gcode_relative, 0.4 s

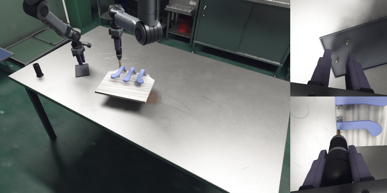R 230 0 258, 0 2 -100, -97 -25 0, 36. L 260 333 40, 1 -7 -100, -99 -17 0, 28. Base. Camera -762 -586 900, 68 28 -68, 39 -92 1

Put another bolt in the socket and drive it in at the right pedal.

T1 G91 G1 X0.1 Y-0.6 Z28.5 A0.0 B0.0 C0.0 S0.0
T2 G91 G1 X-0.6 Y0.0 Z-14.6 A0.0 B0.1 C-2.5 S9.9
